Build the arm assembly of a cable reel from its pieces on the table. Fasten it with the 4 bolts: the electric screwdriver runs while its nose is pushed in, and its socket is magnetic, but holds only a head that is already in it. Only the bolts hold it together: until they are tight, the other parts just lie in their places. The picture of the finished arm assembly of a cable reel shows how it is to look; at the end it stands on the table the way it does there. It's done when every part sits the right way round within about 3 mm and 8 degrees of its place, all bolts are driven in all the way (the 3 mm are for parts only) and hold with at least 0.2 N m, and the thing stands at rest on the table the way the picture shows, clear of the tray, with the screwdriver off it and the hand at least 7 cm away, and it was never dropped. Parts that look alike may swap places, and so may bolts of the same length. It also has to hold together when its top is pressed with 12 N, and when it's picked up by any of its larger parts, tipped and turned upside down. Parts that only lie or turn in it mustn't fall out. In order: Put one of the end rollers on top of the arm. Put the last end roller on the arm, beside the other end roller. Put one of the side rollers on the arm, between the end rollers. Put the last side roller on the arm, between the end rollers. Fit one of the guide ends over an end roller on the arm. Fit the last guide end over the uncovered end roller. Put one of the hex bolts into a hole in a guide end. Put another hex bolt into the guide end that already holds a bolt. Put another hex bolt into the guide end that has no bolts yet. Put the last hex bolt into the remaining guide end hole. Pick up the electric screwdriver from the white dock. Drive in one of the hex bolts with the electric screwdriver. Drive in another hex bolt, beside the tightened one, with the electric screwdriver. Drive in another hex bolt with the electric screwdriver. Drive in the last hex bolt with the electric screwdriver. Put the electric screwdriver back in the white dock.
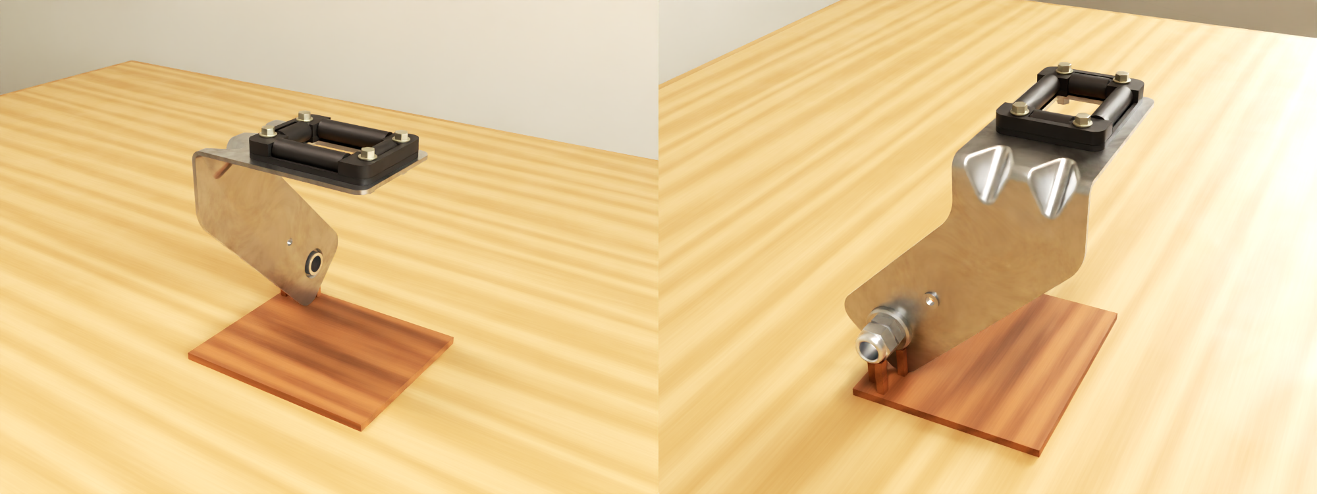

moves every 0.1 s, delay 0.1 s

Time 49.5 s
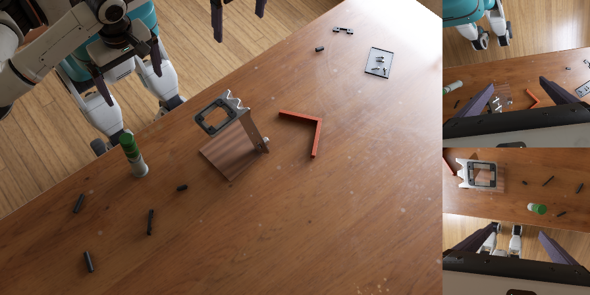C563 R448702394500600500422500438128e387661358 L512699440500600500578500562128e527636514

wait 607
R500498500 L500498500
R500491500e500491500 L500491500e500491500
R500482500e500482500 L500482500e500482500
R500478500e500477500 L500478500e500476500
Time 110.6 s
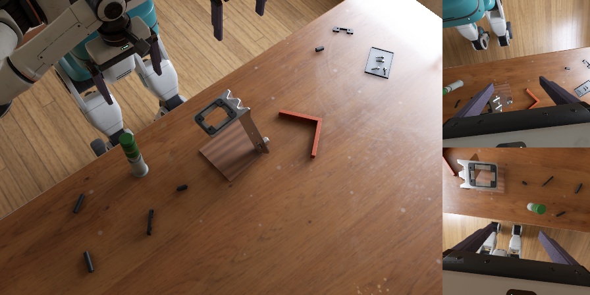C563 R448700394500600500421500438128e388659358 L512697440499600500578500562128e526634514

R500478500e500477500 L500478500e500476500
R500481500e500480500 L500481500e501480500
R500487500 L500488500
hold
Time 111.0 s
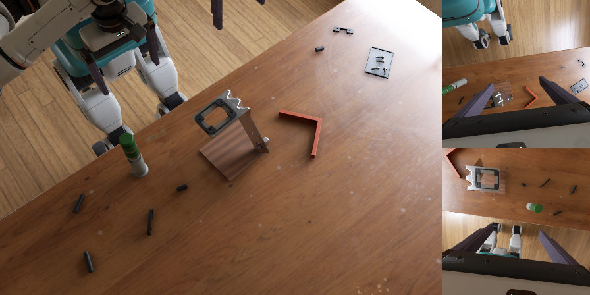C563 R448689394500600500422500438128e387649358 L512686440500600500578500562128e526625514

L500499500
hold
hold
hold
hold
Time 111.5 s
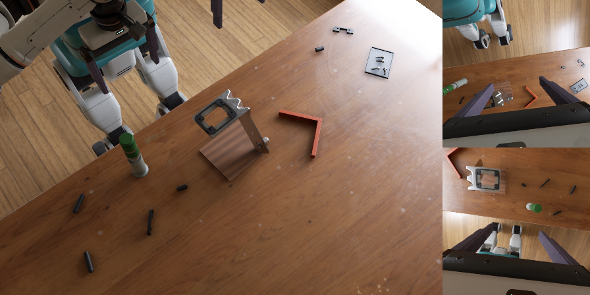C563 R448689394500600500422500438128e388649358 L512686440500600500578500562128e526624514

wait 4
B494500500
B480500500
B465500500
B454500500
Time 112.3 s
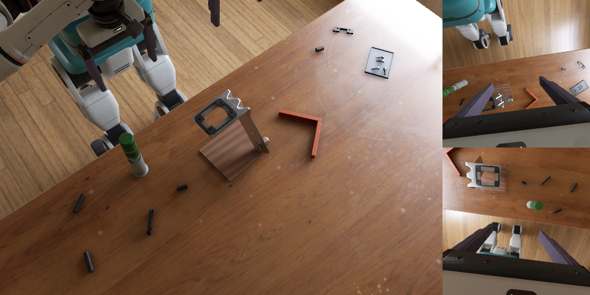C563 R446689396499600501421500438128e385649361 L511687442499600501578500562128e524624517

B452500500
B458500500
B471500500
B488500501
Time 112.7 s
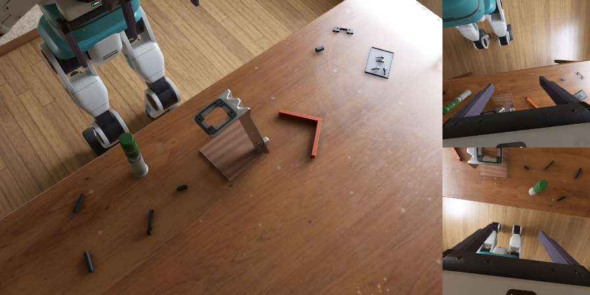C563 R432689414500600500422500438128e373649376 L497686460500600500578500562128e512624532

R503501499 L502501500 B500500508
R508502501500498500500 L505501505500498500500 B503500521
R512501506500496500500 L506500515500496500500 B501500537
R515499511500494500500 L505500522500494500500 B500500550
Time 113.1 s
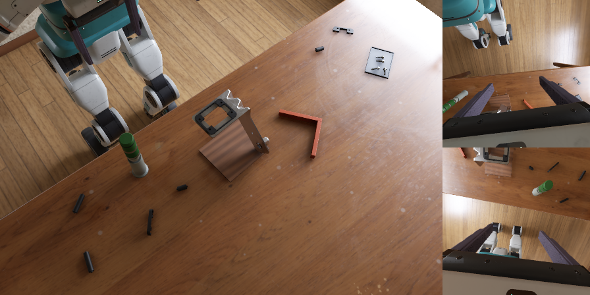C563 R437689416500600500426500433128e376649378 L499686467500600500574500567128e509624539

R516499511500494500500 L505500523500494500500 B499500560
R514500508500495500500 L504500519500495500500 B499500566
R510500508500496500500 L502500515500496500500 B500500570
R506500506 L500499510 B500500570
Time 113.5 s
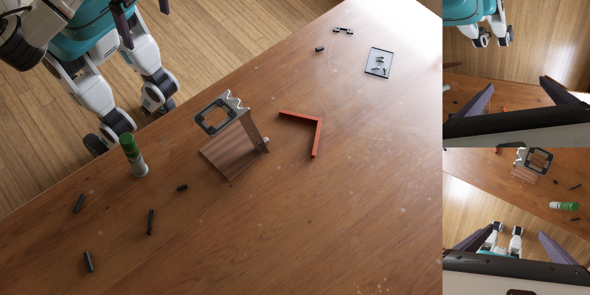C563 R457689432500600500446500416128e404648381 L503686497500600499553501585128e499628568

L500500504 B500500566
R498500498 L500500498 B500500558
R495500495500502500500 L500500492501502500500 B500500549
R493500491500503500500 L502500486501503500500 B500500536
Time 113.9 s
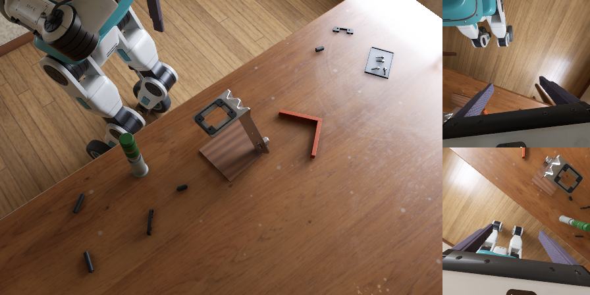C563 R469689446500600500464500407128e428648387 L501686519500600499535501594128e482629590

R491500487500504500500 L503500482500504500500 B500500522
R490500484500506500500 L504499478500506500500 B502500508
R490500484500506500500e486498486 L504499477500506500500 B510500500
R492500487500504500500 L503500482500504500500 B524500499
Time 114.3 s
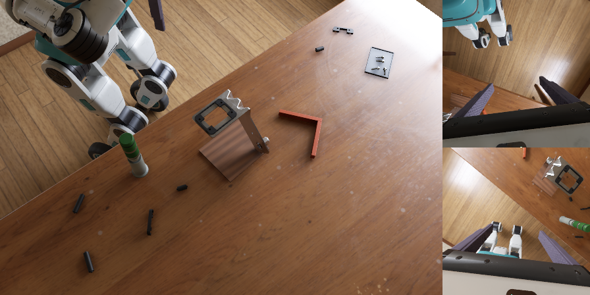C563 R469689444500600500463500407128e433649386 L502686517500600500537500593128e478625589

R497501493500503500500 L503502490500503500500 B539500500
R501502498 L503502496 B551500500
R501501499 L502501499500500501500 B556500500
R500500499 B556500501
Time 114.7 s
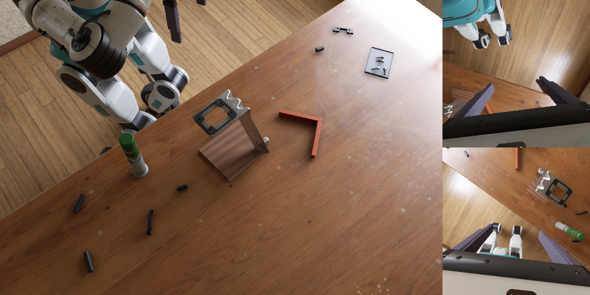C563 R484689434500600500459500409128e443648376 L519686505500600500541500591128e494623578

B551500501
B542500500
L499499500 B529500500
B514500500
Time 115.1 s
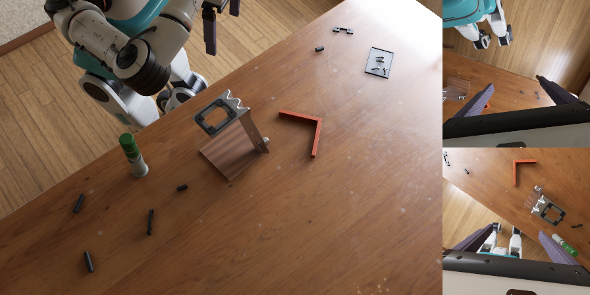C563 R504689425500600500459500409128e464648367 L539686497499600500540500592128e514623569

R497499500 L498499500 B503500496
R495499498500501500500 L499499496500501499500 B501500485
R493500492500503500500 L501500488500503499500 B505500470
R491501486500505500500 L503501480500505500500e508497484 B510500457
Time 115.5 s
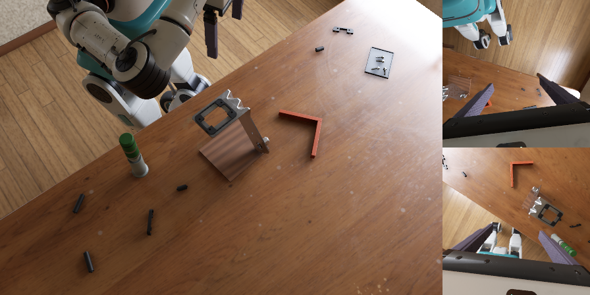C563 R502689422500600500455500410128e465648364 L541686491500600500544500590128e520622565

R489500485501506500500 L502500477500506500500 B512500446
R488500488500505500500 L500500480500506500500 B514499438
R488500491500504500500 L498500483500504500500 B515499432
R491500493500504500500 L498500487500503500500 B516499428
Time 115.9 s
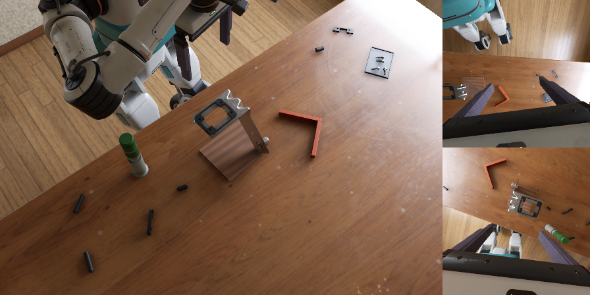C563 R490689403500600500435500424128e444649354 L545686461500600500566500576128e538621540

R494500496 L498500491500503500500 B515499427
B515499430
R500500501 L499500501499500500500 B514499436
R504500502500499500500 L502500505499498500500 B512499444
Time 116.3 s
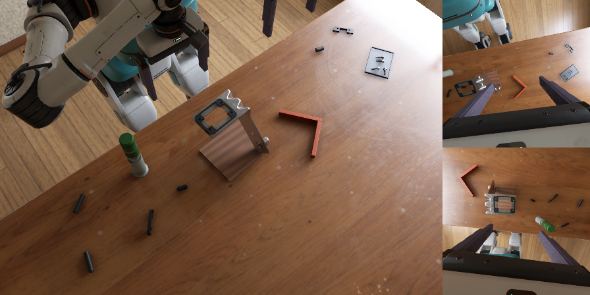C563 R477689389500600500419500441128e418649350 L543686433500600501581500559128e553620507

R508500503500498500500 L505500509499497500500 B509500453
R511499504500496500500 L506499513500496500500 B507500465
R514500505500495501500 L508500517500495500500 B505500479
R517500505500495501500 L510500519500495500500 B502500492
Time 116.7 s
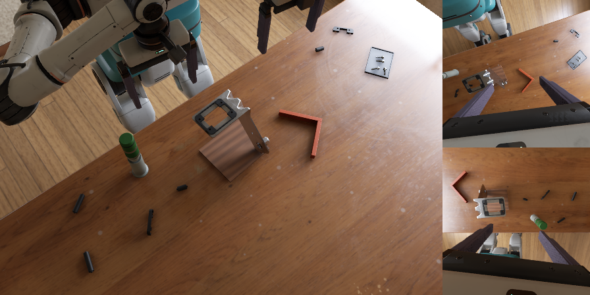C563 R470689382500600500413500450128e406649352 L540686418500600500586500550128e561620491

R517500506500495500500 L510500519500495500500
R513499506500496499500 L507500516500496500500
R507500503500497499500 L503500509500497500500
R503501500 L501500503
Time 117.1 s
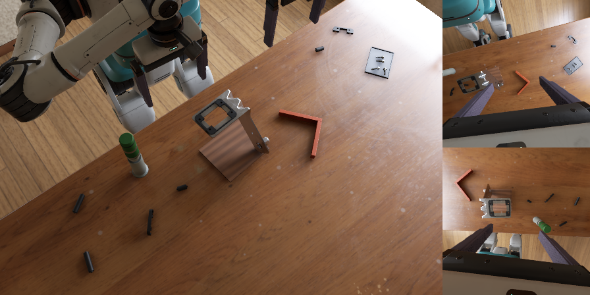C563 R476689384500600501417500445128e412649353 L544686425499600500583501555128e563622497

R502500500 L501500501
hold
R500500500
hold
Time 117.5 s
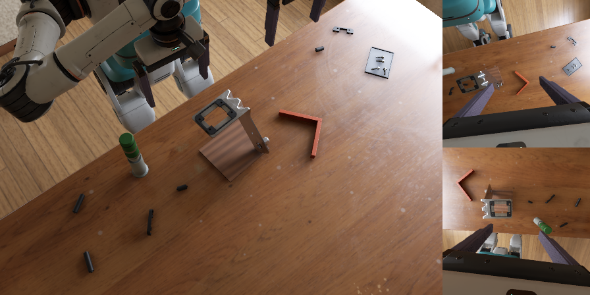C563 R476689384500600501417500444128e413649353 L544686425500600500583500556128e563623498

hold
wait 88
R500500499500500500460
R499502495500501500460
R499506488500501500460e491498499
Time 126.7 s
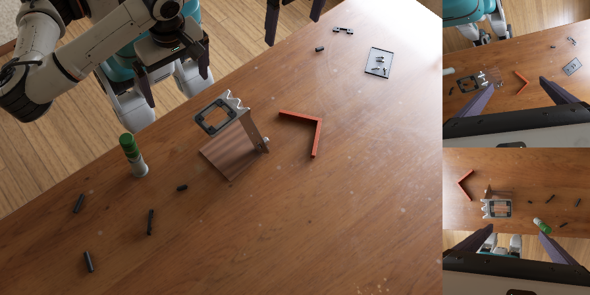C563 R476689383500600501417500444128e413649353 L544686425500600500583500556128e563623498

R498511477500502500500e483494500
R497514468500503500500e478492500
R496518462500504500460e477493500
R496521461499505499460
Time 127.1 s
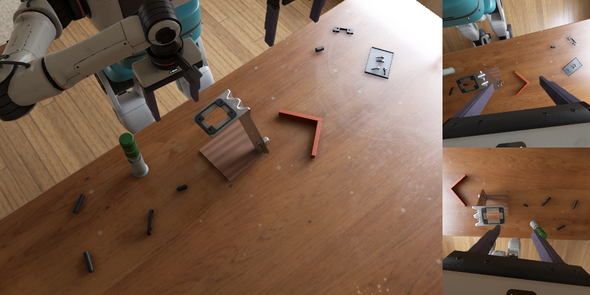C563 R475694374500600501415500447088e407647352 L544686425499600500583500556128e563623498

R496527467499505499500
R497534474500505500500
R499540483499505500500e494516497
R500544491499504500500
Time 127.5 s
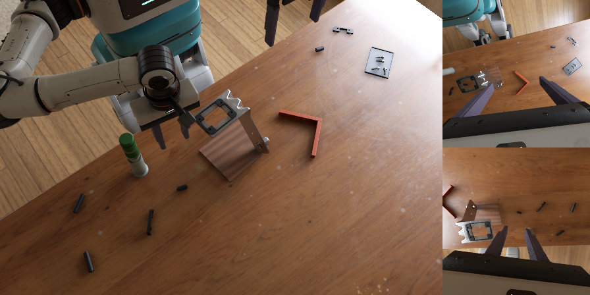C563 R474708359500600501411501455048e400652351 L544686425500600500583500556128e563623498

R501545495499504500500
R501546496500505500500
R500547496500505500500
R499548495499504500500
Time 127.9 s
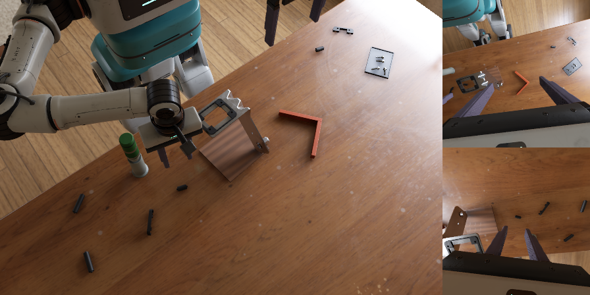C563 R474728356499600501408500461048e399660350 L544686425500600500583500556128e563623498

R498548495499504499500
R498547496500505499500
R499542497500504500500
R500534498500502500500
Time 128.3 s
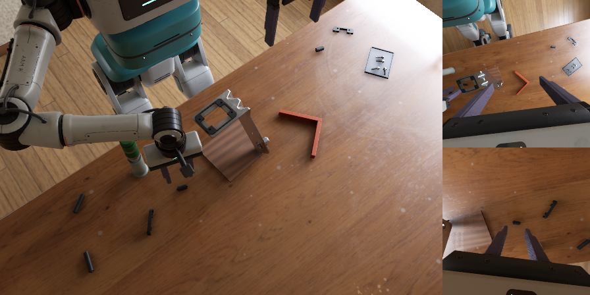C563 R473747355500600501406500466048e399670349 L544686425500600500583500556128e563623498

R500523498
R500513499499501499500
R500505500
hold
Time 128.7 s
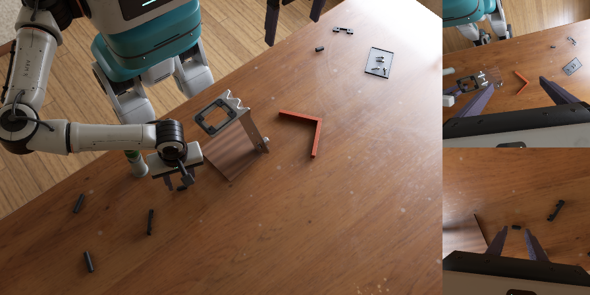C563 R473758354500600500405500469048e400675349 L544686425500600500583500556128e563623498

hold
R500500500
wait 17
R500503500
R500506500
R500510500
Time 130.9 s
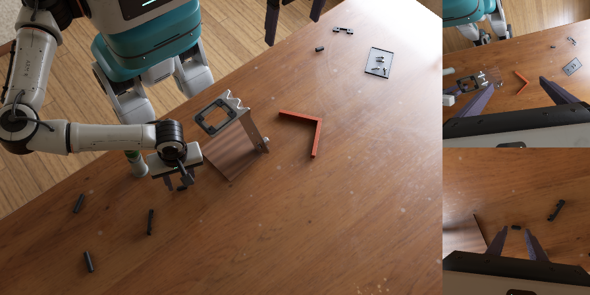C563 R473759354500600500405500469048e400676349 L544686425500600500583500556128e563623498

R501512500501500501500
R501512500
R500511500500500500500
R499508500
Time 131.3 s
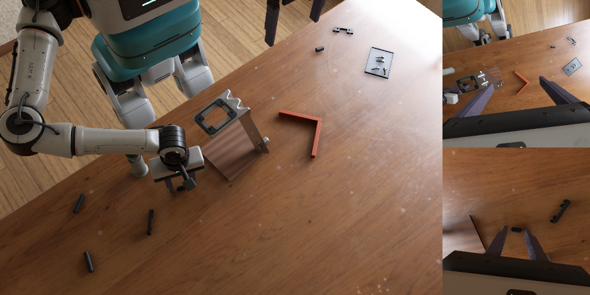C563 R474764354499600501405499469048e401678350 L544686425500600500583500556128e563623498

R500504499500500500496
hold
hold
R500500501500500500496
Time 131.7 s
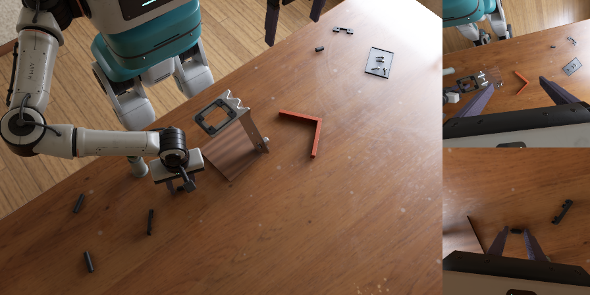C563 R473766354499600501405499469044e401679350 L544686425500600500583500556128e563623498

hold
R500500500499500500496
hold
R500500500500500500496
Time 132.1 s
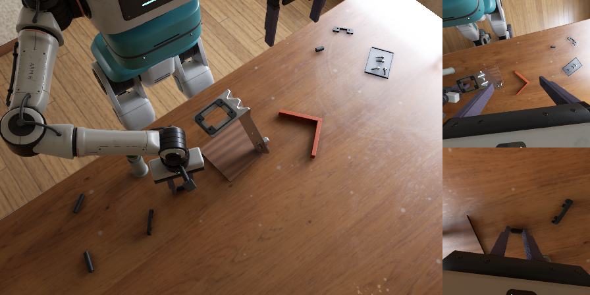C563 R473766354499600500405499469036e401679350 L544686425500600500583500556128e563623498

hold
R500500500500500500496
hold
R500500500500500500496
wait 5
Re494520504
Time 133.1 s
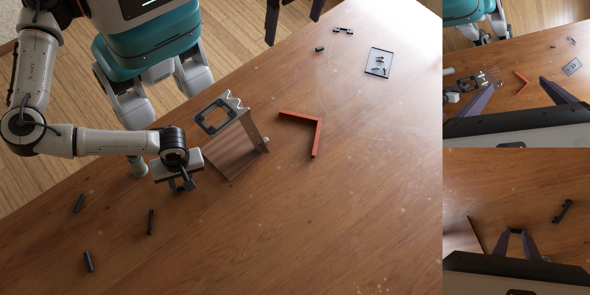C563 R473766354499600500405499469031e401679350 L544686425500600500583500556128e563623498

hold
hold
hold
hold
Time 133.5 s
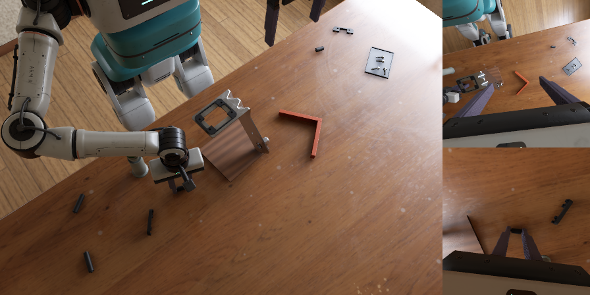C563 R473766354499600500405499469031e400684351 L544686425500600500583500556128e563622498

hold
hold
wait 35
R500497500500503500500
R500493500501506500500
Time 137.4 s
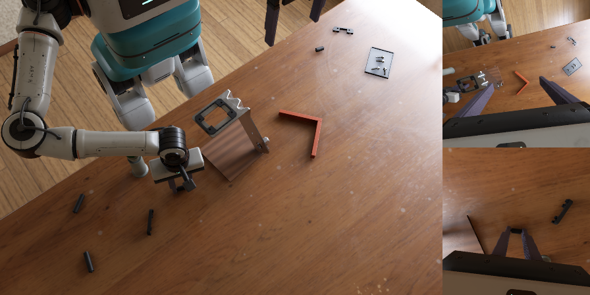C563 R473766354499600500405499469031e400684351 L544686425500600500583500556128e563622498

R501484501501511501500
R502475502501516501500
R504467507501520502500
R505461511502522502500
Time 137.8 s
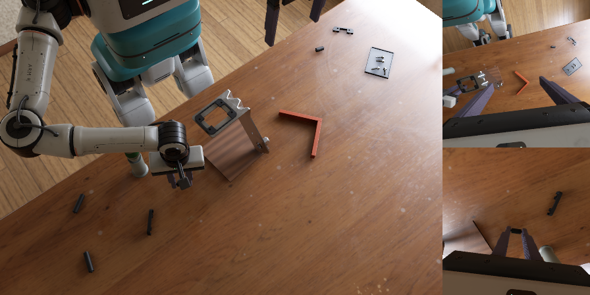C563 R474757355498600502401498489031e400682350 L544686425500600500583500556128e563622498

R508457514501523502500
R510455515501523502500
R511454516501523503500
R511454516501523503500
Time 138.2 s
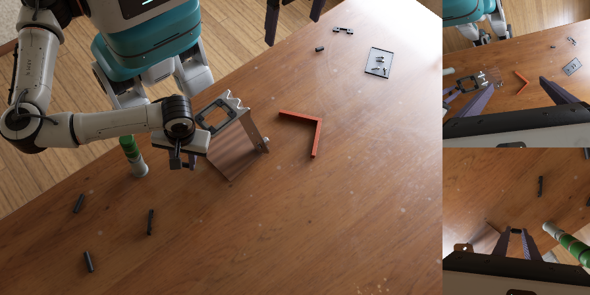C563 R478738361496600504403495524031e405675349 L544686425500600500583500556128e563622498

R513456517501523503500e520476502
R515459519501523503500 Le500502500
R518468524501522503500e525479506
R521479528501521503500e526474508 Le498505501
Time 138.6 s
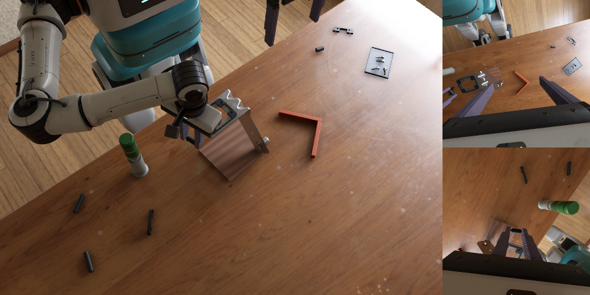C563 R483721368494600507415491552031e414665350 L544686425500600500583500556128e564621498

R520488526500517502500
R515500521500512501500
R508507512501507501500
R504506504
